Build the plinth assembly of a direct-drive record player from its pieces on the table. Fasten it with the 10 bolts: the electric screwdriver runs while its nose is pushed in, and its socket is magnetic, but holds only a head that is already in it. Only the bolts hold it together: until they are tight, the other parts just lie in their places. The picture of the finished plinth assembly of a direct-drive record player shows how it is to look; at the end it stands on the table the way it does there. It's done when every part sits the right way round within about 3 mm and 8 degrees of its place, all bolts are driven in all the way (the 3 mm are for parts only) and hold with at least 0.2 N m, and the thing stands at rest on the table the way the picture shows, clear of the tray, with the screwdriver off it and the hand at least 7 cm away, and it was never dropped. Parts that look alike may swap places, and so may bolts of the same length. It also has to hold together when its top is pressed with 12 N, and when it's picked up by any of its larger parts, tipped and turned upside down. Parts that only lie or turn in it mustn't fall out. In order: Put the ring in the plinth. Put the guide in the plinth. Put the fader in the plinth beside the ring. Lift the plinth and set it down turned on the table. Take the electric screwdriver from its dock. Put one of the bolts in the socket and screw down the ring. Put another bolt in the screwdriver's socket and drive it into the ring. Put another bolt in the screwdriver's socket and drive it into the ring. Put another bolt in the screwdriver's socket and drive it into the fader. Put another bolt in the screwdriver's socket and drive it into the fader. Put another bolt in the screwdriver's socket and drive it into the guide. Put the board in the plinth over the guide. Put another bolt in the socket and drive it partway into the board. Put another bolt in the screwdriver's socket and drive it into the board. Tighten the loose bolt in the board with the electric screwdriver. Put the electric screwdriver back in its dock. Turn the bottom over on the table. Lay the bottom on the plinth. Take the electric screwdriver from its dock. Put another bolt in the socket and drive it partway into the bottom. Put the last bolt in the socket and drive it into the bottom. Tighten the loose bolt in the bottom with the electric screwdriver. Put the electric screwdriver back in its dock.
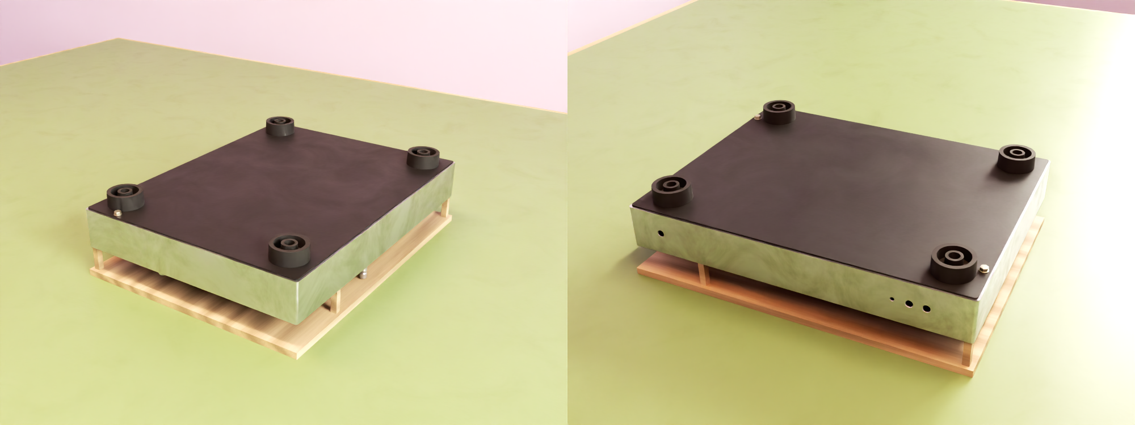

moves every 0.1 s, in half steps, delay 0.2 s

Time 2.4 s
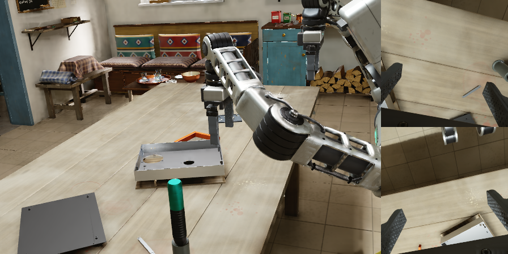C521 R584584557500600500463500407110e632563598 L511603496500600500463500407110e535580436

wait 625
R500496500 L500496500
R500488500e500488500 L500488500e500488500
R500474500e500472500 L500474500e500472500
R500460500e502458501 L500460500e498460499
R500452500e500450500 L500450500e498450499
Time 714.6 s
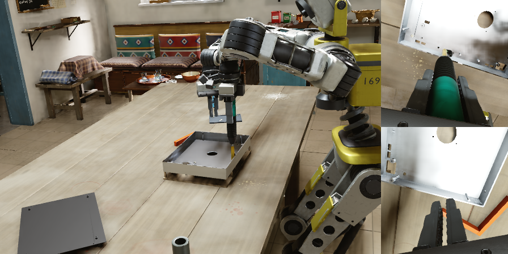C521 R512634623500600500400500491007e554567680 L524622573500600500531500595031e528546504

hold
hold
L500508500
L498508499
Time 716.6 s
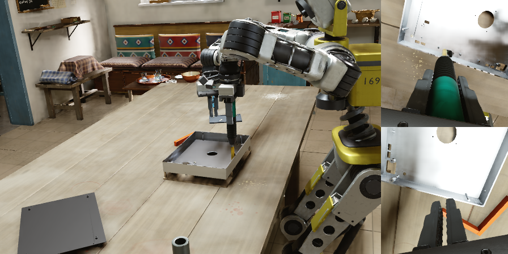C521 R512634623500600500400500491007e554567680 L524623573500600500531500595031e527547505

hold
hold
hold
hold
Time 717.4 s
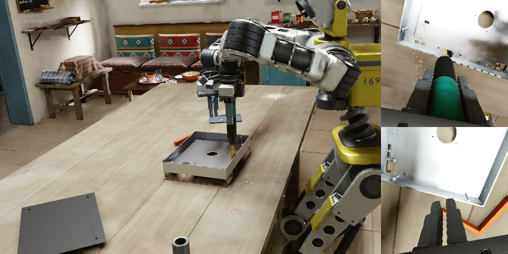C521 R512634623500600500400500491007e554567680 L524623573500600500531500595031e527547505

hold
hold
hold
hold
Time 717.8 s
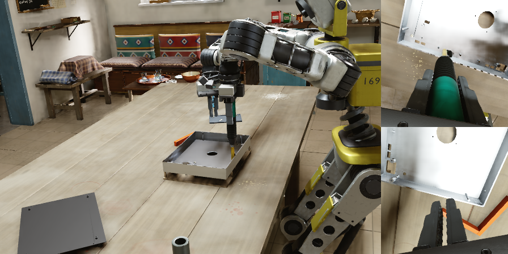C521 R512634623500600500400500491007e554567680 L524623573500600500530500596031e527547505

hold
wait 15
L500502500501496498500
L500496500501492498500
L500492500
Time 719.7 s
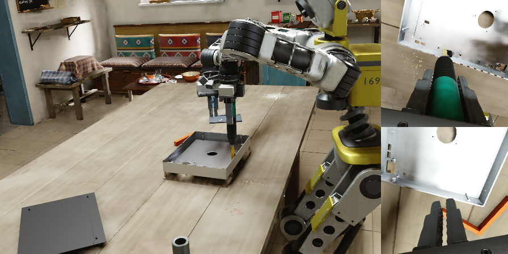C521 R512634623500600500400500491007e554567680 L524623573500600500530500596031e527547505

L500488500
L500480500
L500478500
hold
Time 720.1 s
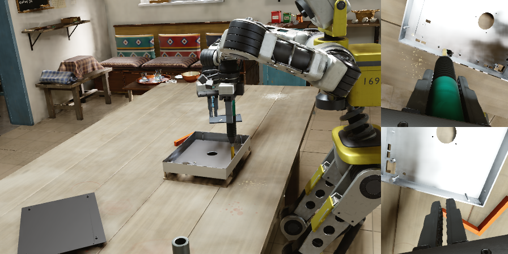C521 R512634623500600500400500491007e554567680 L524620573501600500527500596031e528546504

L500496500
hold
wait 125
R500500504 L499494502
R502504523504502500500 L497482501
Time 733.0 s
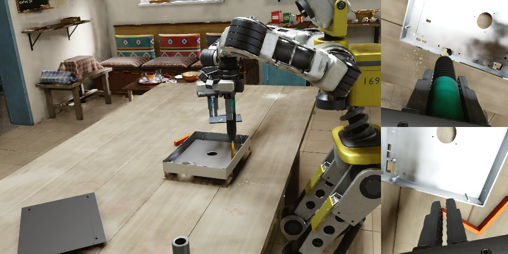C521 R512634623500600500400500491007e554567680 L524619573501600500527500596031e528545504

R502508546509502500506 L495466502499500502500
R504512571512502499500 L494450504
R504514588516504499504 L494440504e516474499
R504518597518504500500 L495440502
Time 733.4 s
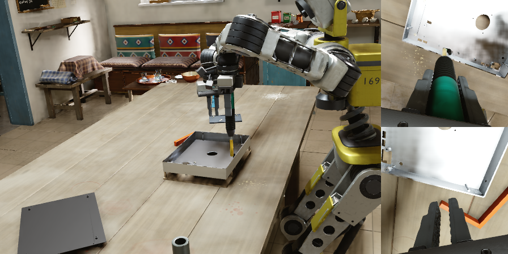C521 R512635632500600505400500492013e557567684 L523613574500600500527500596031e530543504

R504520597518504500504 L499446502
R504520597518504500500 L502462501
R503518599519504498504 L500478500
R502518601519504498500 L500490500
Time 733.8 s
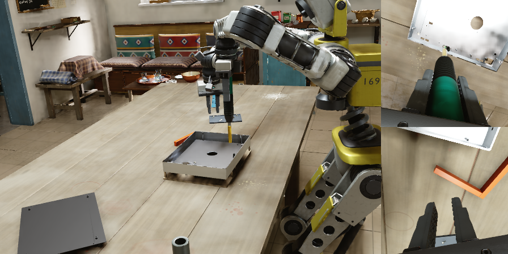C521 R513639653501598518400502496021e564569691 L522602574500600500527500596031e532539503

R500518602518504500503
R502518601518504500500e526502519
R504518597518504500500
R505518596517502502500
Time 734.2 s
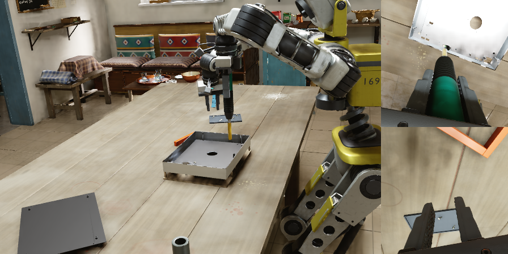C521 R514643673502596529400503499028e569570695 L522601574500600500527500596031e533539503

R506520598518502500500
R507518601518504500500
R505516600517504502500
R505516600517504502500
